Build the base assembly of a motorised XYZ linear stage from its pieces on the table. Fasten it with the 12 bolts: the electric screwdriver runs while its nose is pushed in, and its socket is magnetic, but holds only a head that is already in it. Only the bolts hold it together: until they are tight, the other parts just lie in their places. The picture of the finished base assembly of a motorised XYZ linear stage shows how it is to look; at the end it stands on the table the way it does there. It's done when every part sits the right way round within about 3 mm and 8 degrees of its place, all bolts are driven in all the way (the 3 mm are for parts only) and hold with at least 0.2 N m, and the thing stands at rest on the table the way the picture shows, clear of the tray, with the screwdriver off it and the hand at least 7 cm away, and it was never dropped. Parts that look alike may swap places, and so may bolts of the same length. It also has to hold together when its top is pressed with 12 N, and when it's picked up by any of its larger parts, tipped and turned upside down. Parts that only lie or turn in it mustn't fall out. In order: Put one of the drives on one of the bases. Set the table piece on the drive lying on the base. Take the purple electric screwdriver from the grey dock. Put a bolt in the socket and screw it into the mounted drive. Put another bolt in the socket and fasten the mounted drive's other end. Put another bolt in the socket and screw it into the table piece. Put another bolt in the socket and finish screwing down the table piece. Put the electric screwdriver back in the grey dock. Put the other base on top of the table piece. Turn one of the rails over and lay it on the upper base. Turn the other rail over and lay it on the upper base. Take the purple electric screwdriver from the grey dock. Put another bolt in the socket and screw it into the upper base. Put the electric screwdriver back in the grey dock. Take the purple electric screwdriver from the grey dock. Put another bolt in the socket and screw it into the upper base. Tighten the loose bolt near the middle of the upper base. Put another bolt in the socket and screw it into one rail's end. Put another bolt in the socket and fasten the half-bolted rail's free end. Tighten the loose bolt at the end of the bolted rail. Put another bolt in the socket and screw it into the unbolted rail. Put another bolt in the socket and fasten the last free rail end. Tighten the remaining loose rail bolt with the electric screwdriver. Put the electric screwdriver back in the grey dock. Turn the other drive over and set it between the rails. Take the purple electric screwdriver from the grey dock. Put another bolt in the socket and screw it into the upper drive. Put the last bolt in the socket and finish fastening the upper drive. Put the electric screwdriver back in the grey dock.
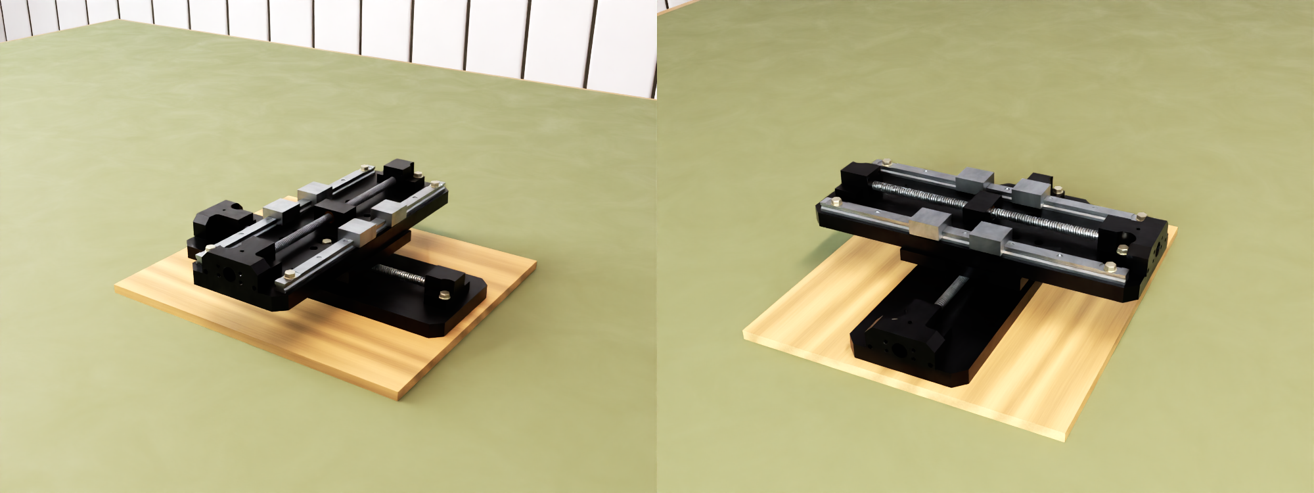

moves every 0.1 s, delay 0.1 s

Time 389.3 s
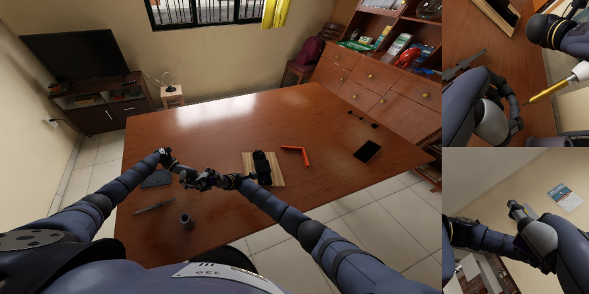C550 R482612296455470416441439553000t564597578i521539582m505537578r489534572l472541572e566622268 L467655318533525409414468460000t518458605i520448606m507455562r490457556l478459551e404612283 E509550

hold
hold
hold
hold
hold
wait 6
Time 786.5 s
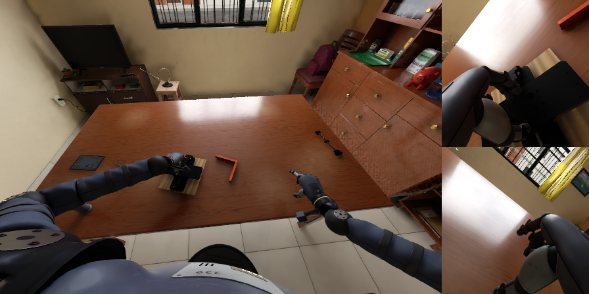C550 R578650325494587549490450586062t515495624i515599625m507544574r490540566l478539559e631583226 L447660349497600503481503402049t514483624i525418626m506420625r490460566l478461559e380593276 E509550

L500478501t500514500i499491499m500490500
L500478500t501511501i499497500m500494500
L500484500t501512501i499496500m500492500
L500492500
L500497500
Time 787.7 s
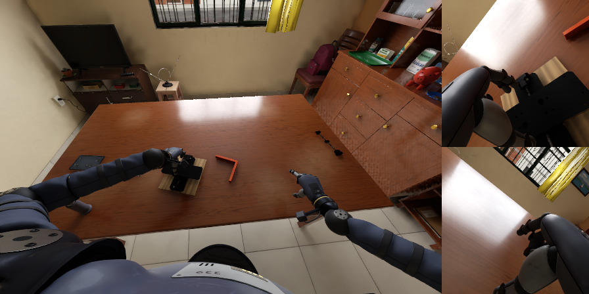C550 R578650325494587549490450586062t515495624i515599625m507544574r490540566l478539559e631583226 L447650348497600503481502402080t515501625i524406626m506406625r490460566l478461559e378589277 E509550

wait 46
Lm500501500
Lt501503500i498497500m499511499
Lt501507500i495492500m498536484
Lt500510499i493490499m499544465
Lt500508498i494493498m501535455
Lm502516466
hold
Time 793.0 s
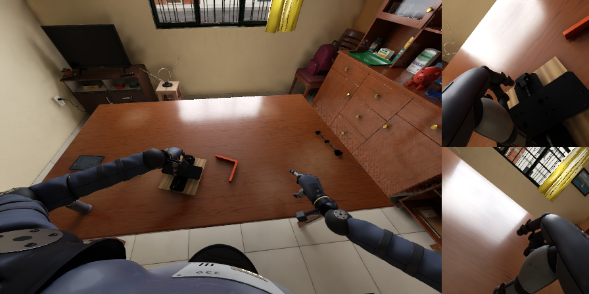C550 R578650325494587549490450586062t515495624i515599625m507544574r490540566l478539559e631583226 L447650348497600503481502402071t515510624i517396624m505452591r490460566l478461559e378589277 E509550

Li499499500m500501494
hold
hold
hold
L494500503t500489501i500505501
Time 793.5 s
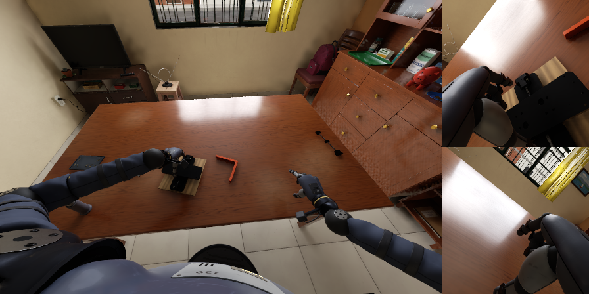C550 R578650325494587549490450586062t515495624i515599625m507544574r490540566l478539559e631583226 L447650348497600503481502402071t515512623i515395624m506457574r490460566l478461559e378589277 E509550

L477499512500502500500t500484500i500512501
L460498520500503500500t500484497i500512501
L453497523500504499500t500487490i500508499
L453497522499504499500t501487484i500509489
L453496521499504499500t500490486i500511484
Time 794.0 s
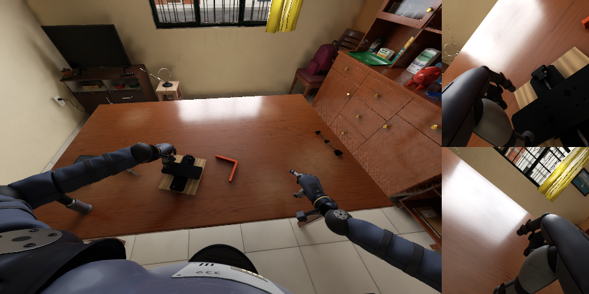C550 R578650325494587549490450586062t515495624i515599625m507544574r490540566l478539559e631583226 L433650355497600503477502403045t516493620i515409626m506457574r490460566l478461559e373582275 E509550

L453496520500504500500t501488492i501510484
L453497517500504500500t500490497i501509491
L453497514500504500500t500495499i501510497
L451498512499505499500t500499500i501506500
L450500509499505499500i501505500
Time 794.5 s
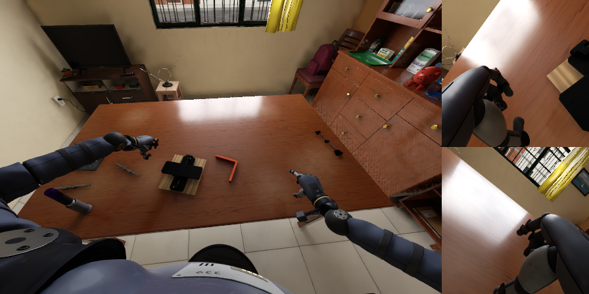C550 R578650325494587549490450586062t515495624i515599625m507544574r490540566l478539559e631583226 L408648365498600502470501405020t517476606i516427608m506457574r490460566l478461559e369573273 E509550

L450504503499506500500
L450508496499506500500t500498500
L452514490500506500500t500499499i500502499
L458519486500506500500t501495498i501506498m500500498r500500498l501499498
L466523484499506500500t501493498i501508497m501500497r500500497
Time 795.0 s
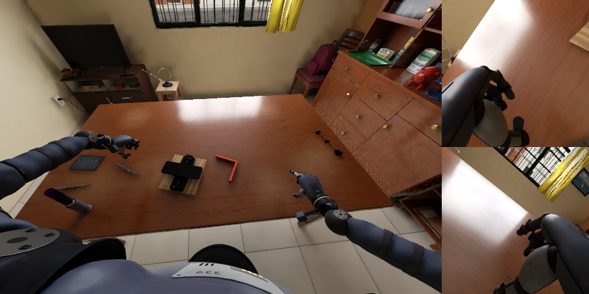C550 R578650325494587549490450586062t515495624i515599625m507544574r490540566l478539559e631583226 L383650366499600500462500408017t517476607i517432608m506457574r490460566l478461559e368571271 E509550

L474522485499505500500t500501501i499498501m500500499r500500499l501500500
L483517489500503500500t500502502i499495502m500500502r500500502l500500502
L490509493500502500500t500503501r500500502
L496504497l500500501
hold
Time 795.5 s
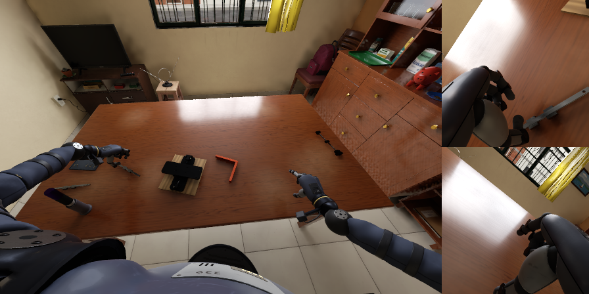C550 R578650325494587549490450586062t515495624i515599625m507544574r490540566l478539559e631583226 L368661359500600500454500411015t517474607i517432608m506457574r490460566l479461559e369577270 E509550

hold
hold
hold
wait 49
L504505495e498496499
L510514488
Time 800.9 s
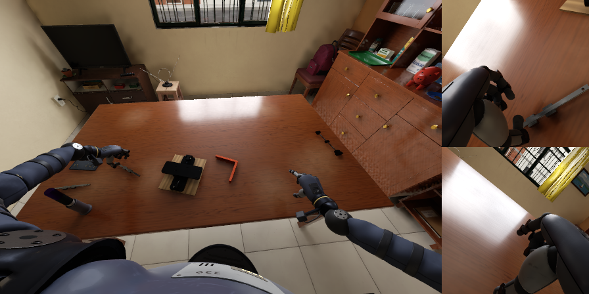C550 R578650325494587549490450586062t515495624i515599625m507544574r490540566l478539559e631583226 L368661359500600500454500411015t517474606i517432608m506457574r490460566l479461560e370577270 E509550

L513520485500499500500
L511522486
L507518491
L503515496
L500512499
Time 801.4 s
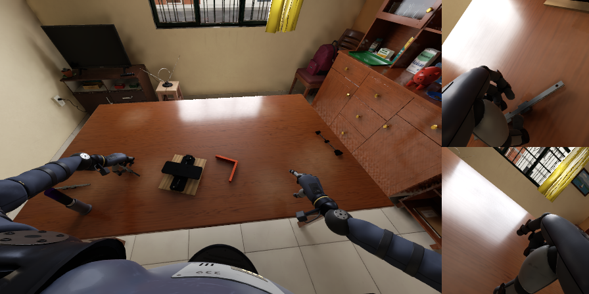C550 R578650325494587549490450586062t515495624i515599625m507544574r490540566l478539559e631583226 L373670353500600500455500411015t517474606i517432608m506457574r490460566l479461560e369578268 E509550

L500511499
L501507499
hold
L500500500
hold
hold
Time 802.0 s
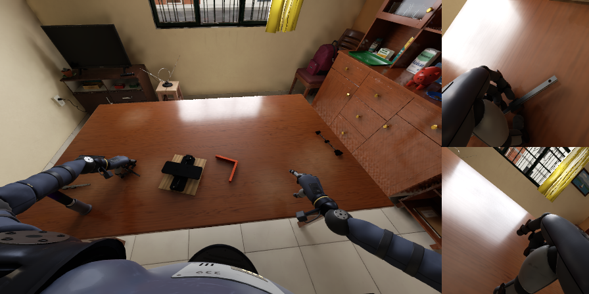C550 R578650325494587549490450586062t515495624i515599625m507544574r490540566l478539559e631583226 L373675352500600500455500411015t517474606i517432608m506457574r490460566l479461560e371581268 E509550

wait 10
L500501500
hold
L500501500t500499500i500502500
Lt500498500i500502499
Lt500494499i501506498m500500498r500500498l500500498
Lt501490497i502510496m500500497r500500497l500500497
Lt501488495i502511495m500500497r500500497
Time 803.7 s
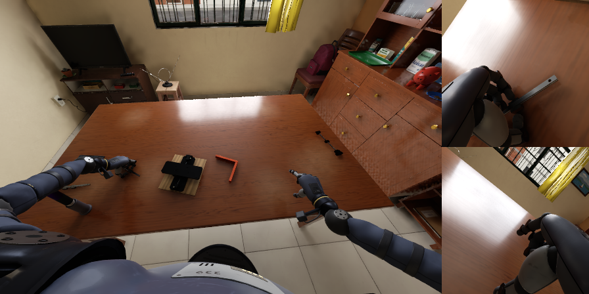C550 R578650325494587549490450586062t515495624i515599625m507544574r490540566l478539559e631583226 L373675352500600500454500411013t517473606i517433607m506457574r490460566l479461560e371582268 E509550

Lt501491497i501508497m500500497r500500497l501500497
L500501500t500495499i500505499m500500497r500500497
Lt500499500i500501500m500500497r500500497l501499498
Lt500501500i500500501m500500497r500500497l500500498
L500502500t500502500i500499500m500500497l500500498
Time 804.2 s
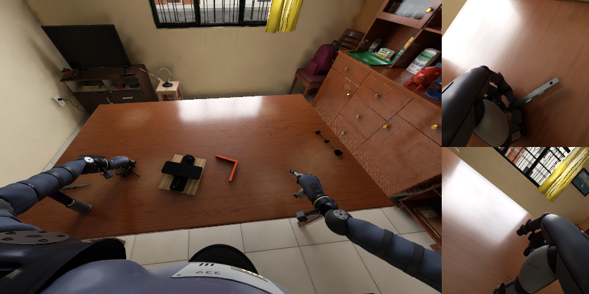C550 R578650325494587549490450586062t515495624i515599625m507544574r490540566l478539559e631583226 L373675352499600500455500411004t518467605i518439606m506457568r490460561l480460555e371582268 E509550

L500502500t500500501i500501501m500499498r500499499l499499499
Lm500499500r500498500
Li500500501m500500502r500499501l500500502
Lm500500503r500500502
Lm500500504r500500503l501501503
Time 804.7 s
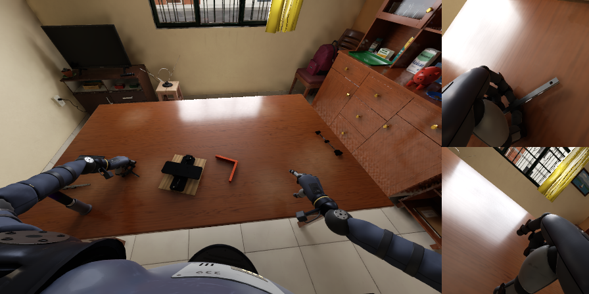C550 R578650325494587549490450586062t515495624i515599625m507544574r490540566l478539559e631583226 L373675352500600500455500411005t518468606i518439607m506456566r490459559l478459554e371582268 E509550

L500503500r500500503
Lm500500503l500500502
L500502500t500497499i500503500
Lt501494497i501506498m500500499r500500499l500500499
Lt501491496i501508497m500500497r500500497l500500498
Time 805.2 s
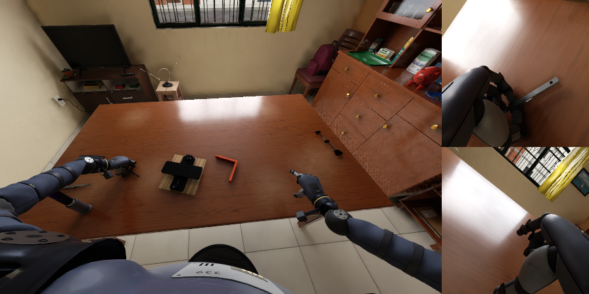C550 R578650325494587549490450586062t515495624i515599625m507544574r490540566l478539559e631583226 L373675352500600500455500411005t518467606i518439607m506456571r490459563l479460557e371582269 E509550

hold
Lt501489495i502510496m500500497r500500497l500499498
Lm500500497r500500497l501499498
Lt501488494i502511495m500500497l500499498
Lm500500497r499499498l500499498
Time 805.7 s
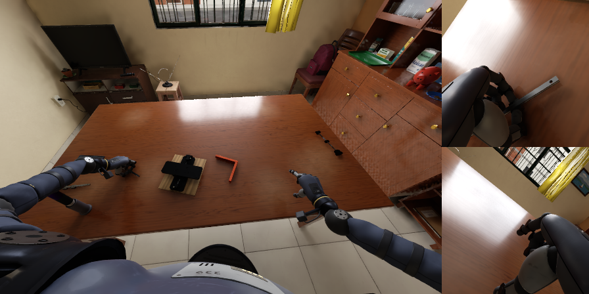C550 R578650325494587549490450586062t515495624i515599625m507544574r490540566l478539559e631583226 L373675352500600500455500411004t518467606i519440607m506456567r490459559l479459554e371582269 E509550

Ll500499498
Lm500499498r500499498
Lr500499499l500500499
Lr500499499
Le517545477
hold
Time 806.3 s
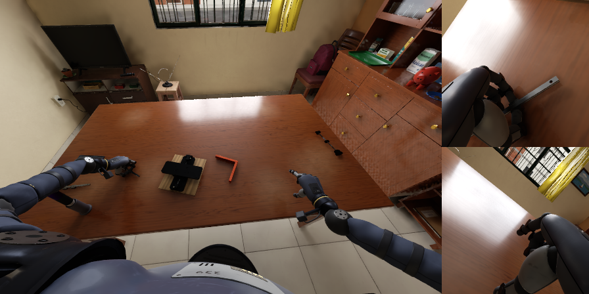C550 R578650325494587549490450586062t515495624i515599625m507544574r490540566l478539559e631583226 L373675352500600500454500411004t518467606i519440607m506455563r490458556l478458551e371582268 E509550

Li502511494
L491498494
L497492497
L499485501
L500480502
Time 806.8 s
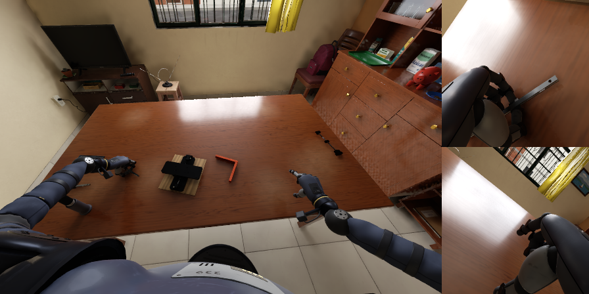C550 R578650325494587549490450586062t515495624i515599625m507544574r490540566l478539559e631583226 L373675352500600500454500411004t518466606i519440607m506455563r490457556l478458551e374592262 E509550

L500483500
L500489499
hold
hold
hold
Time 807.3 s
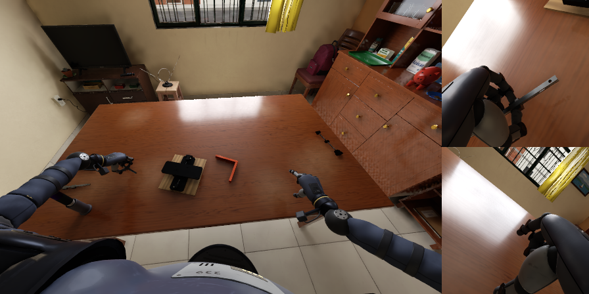C550 R578650325494587549490450586062t515495624i515599625m507544574r490540566l478539559e631583226 L373667352499600500454500411004t518466606i519440607m506455563r490457556l478458551e371588261 E509550

L500499500
L500499500
hold
hold
hold
hold
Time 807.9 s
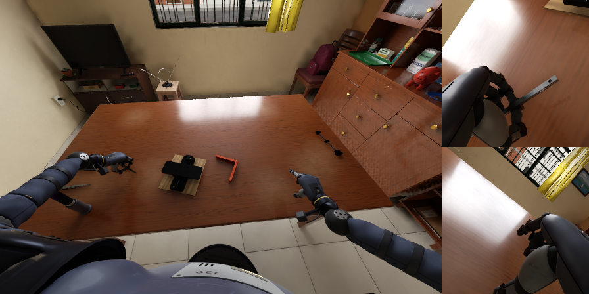C550 R578650325494587549490450586062t515495624i515599625m507544574r490540566l478539559e631583226 L373667352500600500454500411004t518466606i519440607m506455563r490457556l478458551e372588261 E509550

hold
hold
Lt501488495
hold
hold
Li502512493
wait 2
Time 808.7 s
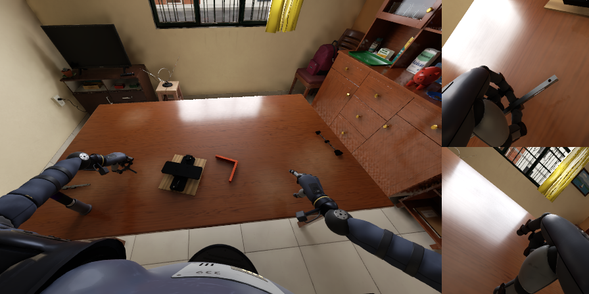C550 R578650325494587549490450586062t515495624i515599625m507544574r490540566l478539559e631583226 L373667352500600500454500411004t518466606i519440607m506455563r490457556l478458551e372588261 E509550

hold
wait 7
Lt500489494
hold
hold
hold
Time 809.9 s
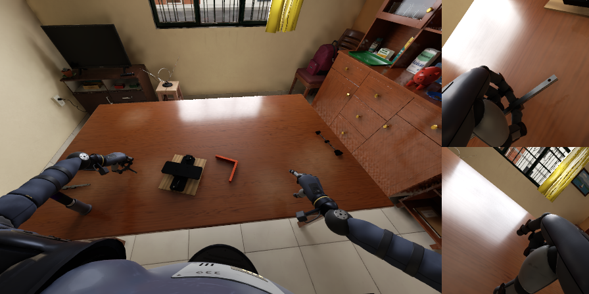C550 R578650325494587549490450586062t515495624i515599625m507544574r490540566l478539559e631583226 L373667352500600500454500411004t518466606i518440607m506455563r490457556l478458551e372588261 E509550

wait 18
Rt500498500i500502500
Rt500496500i500504499
Rt500494499i500505498
hold
hold
hold
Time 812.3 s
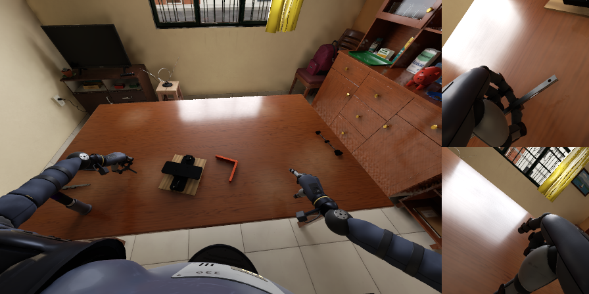C550 R578650325494587549490450586071t515489623i515605623m507544574r490540566l478539559e631583226 L373667352500600500454500411004t518466606i518440607m506455563r490457556l478458551e372588261 E509550

Rt500499500
hold
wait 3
R498496500499500501500 L501495500
R491482502497502505500 L502477499
R482471504495505510500t500506501i500488502 L506461499498499498500
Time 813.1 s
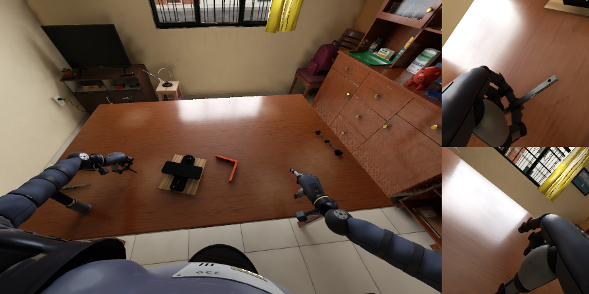C550 R578649325494587549490451587072t515488623i515605623m507544574r490540566l478539559e631583226 L373667352500600500454500411004t518466606i518440607m506455563r490457556l478458551e371587261 E509550

R472477504491508516500t500513501i500481496 L519462498493498495500
R463489505488509521500t500514501i500483494 L533472497489497492500
R459494506488510524500t500511501i501486484 L542480497486496491500
R459495506489510525500i501489487 L545483497485495490500
R460497506490510525500t500501497i501489491e486523519 L545486497486495489500
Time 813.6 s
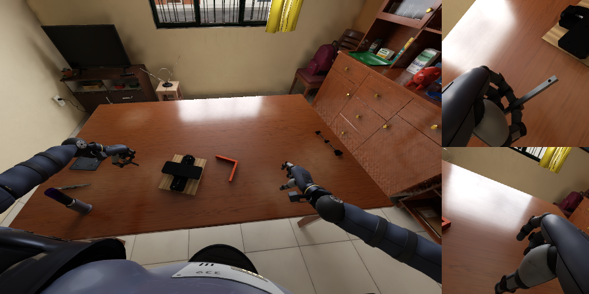C550 R561640327472589536516467593046t515503626i515583616m507544574r490540566l478539559e629586233 L386651351510599486458491410004t518466606i518440607m506455563r490457556l478458551e367576262 E509550

R459499505491510525500t500505493i501490498 L545488496486496489500
R460500504492511525500t501511485i501495500 L545491497485496488500
R460501504492511526500t501511484i501496500 L545493498485495488500
R460503505493510526500t501510488 L546497498486495488500e513516516
R459504505495510526500t501509495 L547499498486495487500
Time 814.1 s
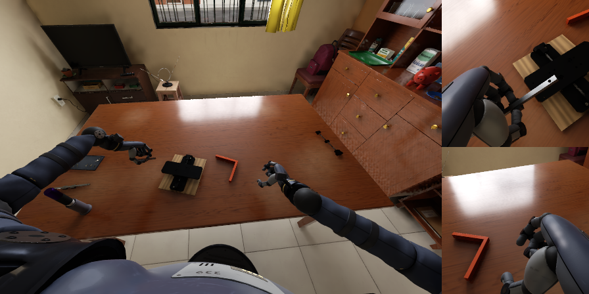C550 R538638329439573531543497590027t516514612i517570608m507544574r490540566l478539559e619601240 L411644348532587462462475411004t518466606i518440607m506455563r490457556l478458551e371583269 E509550

R458505504497511526500t501508499e465535496 L548498497486495487500
R458505503497511527500t500503499i501494498m500500499r500500499l500500499 L549497496487495487500
R459506503498510526500t500507498i502488495m500500497r500500497l500500497 L548496495487495487500
R460506504499510525500t501513495i503485493l501500497 L546496495487496486500t500489495
R463506503500509523500t501511497i501492497m500500497r500500497 L545496496488496486500
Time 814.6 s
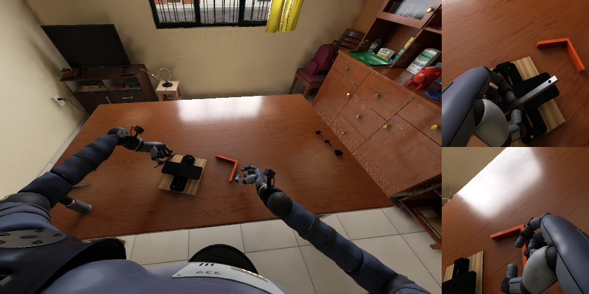C550 R515640331417540540553528580014t517524606i518563606m507544573r490540565l478539558e599620237 L438643346554565447463462415004t518466606i518440607m506455563r490457556l478458551e379593275 E509550

R467507502501509521500t500497502i497511505m499500503r500500502l500500502e450523478 L545497495488495487500
R472506502501508518500i497514506r500500502l500500502 L543498494489495488500
R476505501501506515500m500500502 L540498495490496488500
R483504501501504511500m500500501r500500502l500500501 L536497496491496488500
R490502500501503507500r500500501 L534496497492496489500
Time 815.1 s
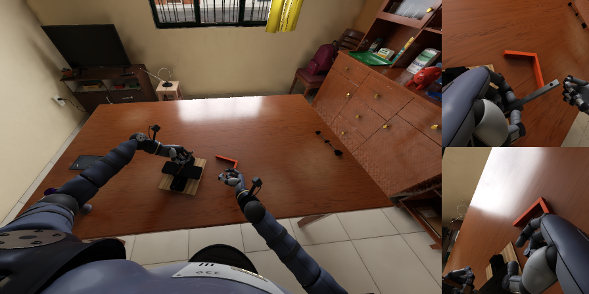C550 R498642333415508553550547573014t517527606i517567608m506544574r490540565l479539558e574631227 L462640343571537441459454421004t516466606i518440608m506455563r490457556l478458551e389602278 E509550

R496500500 L533496497492497490500t502489495i503512492
R500500500 L533496497492497491500
L533496497493497491500e514511501
L532496497493497491500
L527496497494497491500i499512493
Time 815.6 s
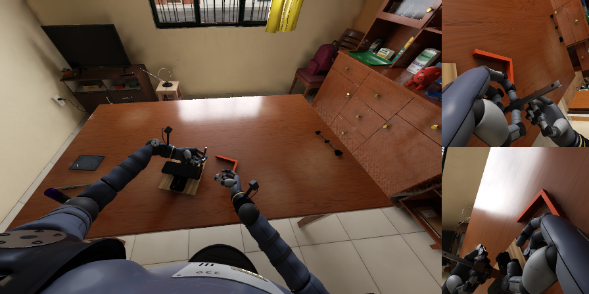C550 R495643333416502555549549572015t517526607i517568608m506544574r490540566l479539559e568632224 L480637342580514441454451426003t517466606i522440607m506455563r490457556l478458551e397610279 E509550

L522497497495497493500
L516498498496498495500
L510499499498499497500
L504500499
hold
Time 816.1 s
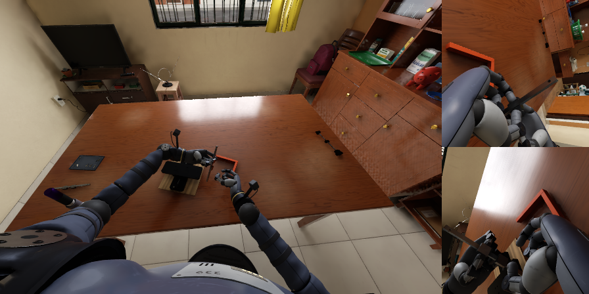C550 R495643333416502555549549572015t517526607i517568608m506544574r490540566l479539559e568632224 L491635341583500444451450428004t517466607i518440607m506455563r490457556l478458551e404614279 E509550

L500500500500500500500
L500500500
hold
hold
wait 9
Lt502490495
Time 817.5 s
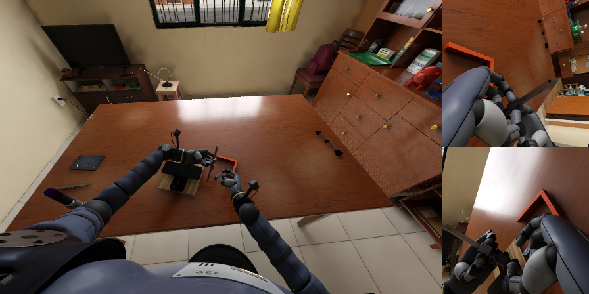C550 R495643333416503555549549572015t517526607i517568608m506544574r490540566l479539559e568632224 L492635341583500444451450428003t517466606i518440607m506455563r490457556l478458551e404615279 E509550

hold
hold
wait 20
Lt501490496
hold
hold
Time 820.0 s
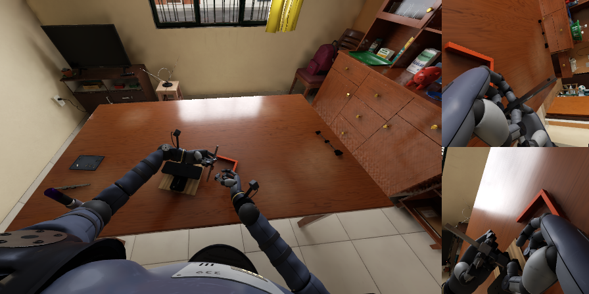C550 R495643333416503555549549572015t517526607i517568608m506544574r490540566l479539559e568632224 L492635341583500444451450428003t518466606i518440607m506455563r490457556l478458551e404615279 E509550

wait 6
R499500500
R491500504499502499500
R481500509498505499500
R478500511499505499500
R482500510499503499500
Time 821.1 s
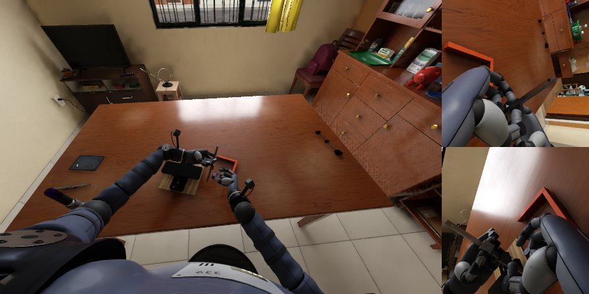C550 R492643335418504556551550571015t517526607i517568608m506544574r490540566l479539559e561633224 L491635341583500444451450428003t518466606i518440607m506455563r490457556l478458551e403615279 E509550

R487500508499502499500e485500508
R491499507
R495500504
hold
R499500500
